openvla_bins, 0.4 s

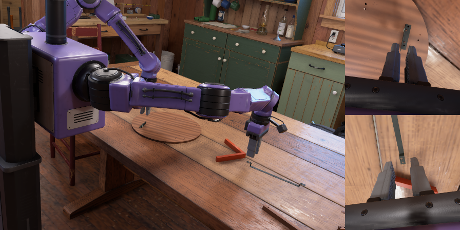R 296 135 1271, -11 91 39, -57 26 -78, 28. L -116 -16 1469, -12 91 39, -95 -22 22, 14. Base. Camera 639, 12 -92 -38

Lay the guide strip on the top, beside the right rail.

124 154 139 128 128 128 75 128 128 128 128 128 128 38 128 128 128
